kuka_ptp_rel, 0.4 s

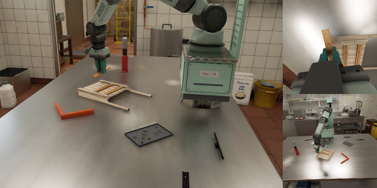R joints -17 59 -33 95 33 39 80, 506 -103 93, -5 -13 -99, -94 33 1, 19. Camera 167 1158 469, 9 -93 -36, -99 -11 3

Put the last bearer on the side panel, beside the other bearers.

PTP_REL {A1 -2.06, A2 4.44, A3 2.26, A4 -4.93, A5 4.20, A6 0.67, A7 7.48}
GRIP(0.0)
